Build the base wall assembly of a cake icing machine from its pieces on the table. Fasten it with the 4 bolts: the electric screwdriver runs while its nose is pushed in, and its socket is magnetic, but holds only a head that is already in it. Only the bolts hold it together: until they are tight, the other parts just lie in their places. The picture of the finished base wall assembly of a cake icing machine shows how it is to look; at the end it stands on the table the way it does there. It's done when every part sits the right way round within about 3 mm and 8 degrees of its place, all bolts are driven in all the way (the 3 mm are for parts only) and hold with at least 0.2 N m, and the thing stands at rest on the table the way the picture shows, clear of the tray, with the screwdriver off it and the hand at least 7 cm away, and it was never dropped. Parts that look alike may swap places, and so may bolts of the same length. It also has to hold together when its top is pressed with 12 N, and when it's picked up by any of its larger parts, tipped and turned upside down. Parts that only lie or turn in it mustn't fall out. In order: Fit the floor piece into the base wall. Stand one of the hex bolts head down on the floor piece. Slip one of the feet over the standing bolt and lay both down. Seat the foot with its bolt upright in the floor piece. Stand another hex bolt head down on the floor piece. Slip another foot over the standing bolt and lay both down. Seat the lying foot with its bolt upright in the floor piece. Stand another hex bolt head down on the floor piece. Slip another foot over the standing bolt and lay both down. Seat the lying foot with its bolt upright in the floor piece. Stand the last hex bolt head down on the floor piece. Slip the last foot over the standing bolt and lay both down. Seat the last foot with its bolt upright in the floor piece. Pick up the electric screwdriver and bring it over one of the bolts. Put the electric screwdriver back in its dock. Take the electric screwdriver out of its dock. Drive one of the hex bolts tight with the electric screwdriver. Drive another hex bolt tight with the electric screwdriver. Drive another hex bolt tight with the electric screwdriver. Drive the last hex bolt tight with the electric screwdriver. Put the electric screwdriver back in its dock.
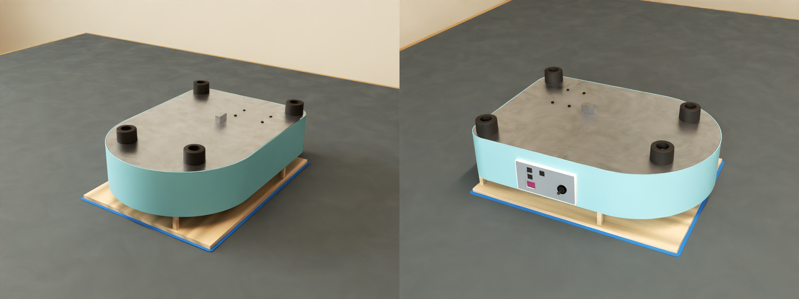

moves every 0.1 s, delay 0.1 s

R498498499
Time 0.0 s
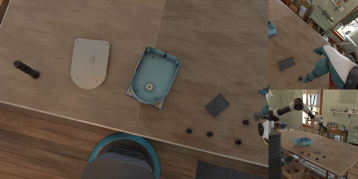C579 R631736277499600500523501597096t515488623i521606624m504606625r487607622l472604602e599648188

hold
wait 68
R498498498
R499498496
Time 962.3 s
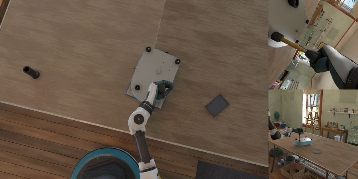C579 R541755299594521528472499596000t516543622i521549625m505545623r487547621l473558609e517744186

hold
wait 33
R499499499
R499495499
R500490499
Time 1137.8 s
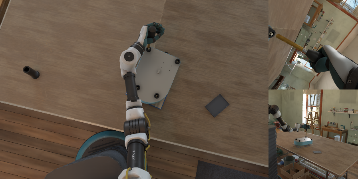C579 R532749364594520528472501596000t516542622i521549625m505544622r487547621l473559609e502734250

R509505504
R505508501
R501508500
R499508499
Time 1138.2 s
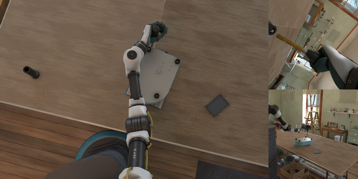C579 R536752367594518527472501596000t516542622i521549625m505544622r487547621l473559609e504732252

R498505499
R498502498
R498499497
R498498496
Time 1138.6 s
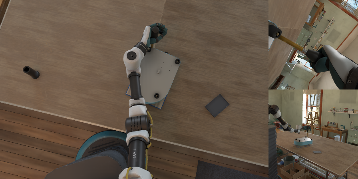C579 R536755367594518528472501596000t516542622i521549625m505544622r487547621l473559609e504732253

hold
R498497498
hold
hold
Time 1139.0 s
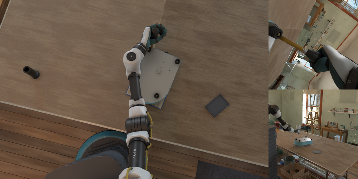C579 R536755366594518528472501596000t516542622i521549625m505544622r487547621l473559609e504732252

hold
hold
hold
hold
hold
Rl501500500
hold
hold
hold
hold
hold
hold
hold
hold
hold
hold
hold
hold
hold
hold
hold
hold
hold
Rl500501500
hold
hold
hold
hold
hold
hold
hold
hold
hold
hold
hold
Rl501500500
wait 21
R499496499
R500493500
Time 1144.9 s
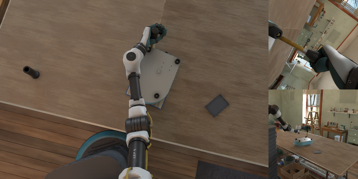C579 R536755366594518528472501596000t516542622i521549625m505544622r487547621l473560609e504732252

R500489500
R499484499l501500500
R496483496
R491487492
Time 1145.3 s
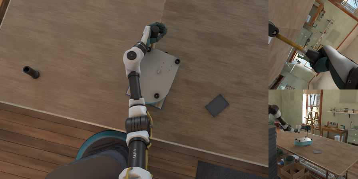C579 R536753366594518528472501596000t516542622i521549625m505544622r487547621l473560609e504732252

R489494489
R490498489
R494499493
R497501496
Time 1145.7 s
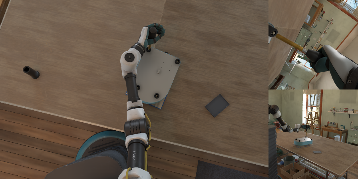C579 R532750363594518528472501596000t516542622i521549625m505544622r487547621l473560609e502735249

R499502497
R499500498
hold
hold
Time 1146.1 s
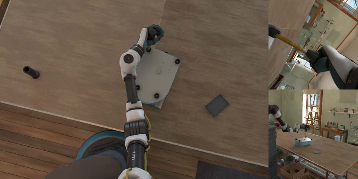C579 R532751363594518528472501596000t516542622i521549625m505544622r487547621l473560609e502736248

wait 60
R499498499
R500498500
R500498501
R500498501
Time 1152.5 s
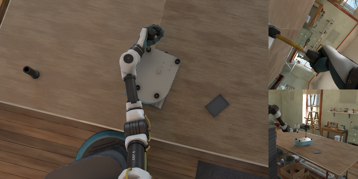C579 R532751363594518528472501596000t516542622i521549625m505544622r487547621l473560609e502735248

R499499500
hold
hold
hold
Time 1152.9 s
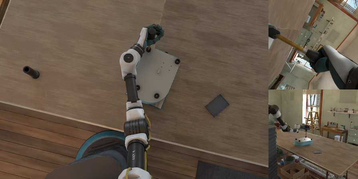C579 R532752363594518527472501596000t516542622i521549625m505544622r487547621l473560609e502735249

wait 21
Rl500501500
hold
hold
Ri497477488
hold
hold
hold
Rl501500500
hold
hold
hold
hold
hold
hold
hold
hold
hold
Rt507518492
Rl501500500
hold
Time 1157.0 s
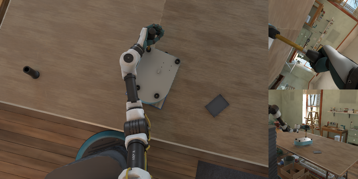C579 R532752363594518528472501596000t516543622i521550625m505544622r487547621l473561609e502735249

Rt507518493
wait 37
Rt506519493
hold
Rt506519492
hold
hold
hold
hold
hold
hold
hold
hold
hold
hold
hold
hold
hold
hold
hold
hold
hold
hold
hold
hold
hold
hold
hold
hold
R499498499
hold
hold
hold
hold
hold
hold
hold
hold
